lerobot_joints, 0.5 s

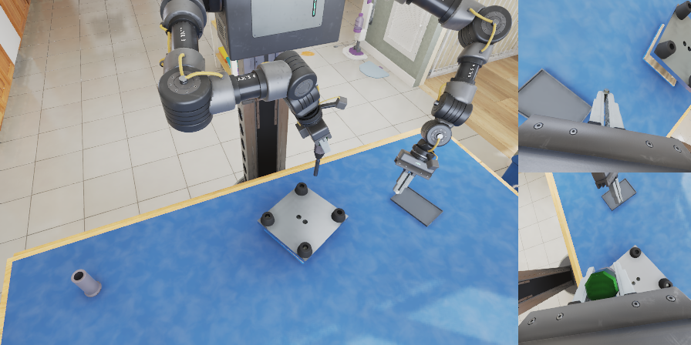R joints 79 16 -92 117 -66 -16 98, 403 16 289, 2 42 -91, 100 -4 0, 33. L joints 68 47 -120 90 -15 0 -93, 502 268 94, 23 -48 -85, -66 -72 23, 4. Torso joints 896. Base. Camera 981 -349 929, -63 18 -75, 31 95 -2
{"right_j1.pos": 79.2, "right_j2.pos": 15.9, "right_j3.pos": -91.7, "right_j4.pos": 117.2, "right_j5.pos": -65.6, "right_j6.pos": -15.8, "right_j7.pos": 97.7, "right_grip.pos": 30, "left_j1.pos": 68.3, "left_j2.pos": 47.3, "left_j3.pos": -119.6, "left_j4.pos": 90.1, "left_j5.pos": -14.7, "left_j6.pos": -0.3, "left_j7.pos": -92.6, "left_grip.pos": 4, "t1.pos": 896.1, "forward.pos": 0.0, "left.pos": 0.0, "turn_left.pos": 0.0}

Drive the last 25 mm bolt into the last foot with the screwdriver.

{"right_j1.pos": 85.6, "right_j2.pos": 5.4, "right_j3.pos": -87.6, "right_j4.pos": 103.4, "right_j5.pos": -67.9, "right_j6.pos": -7.8, "right_j7.pos": 97.3, "right_grip.pos": 0, "left_j1.pos": 49.0, "left_j2.pos": 46.5, "left_j3.pos": -113.8, "left_j4.pos": 92.4, "left_j5.pos": 23.9, "left_j6.pos": 12.3, "left_j7.pos": -119.9, "left_grip.pos": 5, "t1.pos": 897.8, "forward.pos": 0.0, "left.pos": 0.0, "turn_left.pos": 0.0}
